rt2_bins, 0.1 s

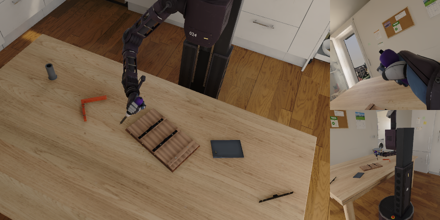R 494 -90 188, 33 92 -20, 86 -21 46, 0, tips 30 51 88, 16 29 64, 5 27 62, -7 24 58, -18 24 54. Base. Camera 1189 276 1208, -58 -22 -79, -43 90 6

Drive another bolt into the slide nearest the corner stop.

0 135 134 135 146 135 121 255 128 128 128 128 128 128 128 128 128 128 128 128 128 128 128 128 128 128
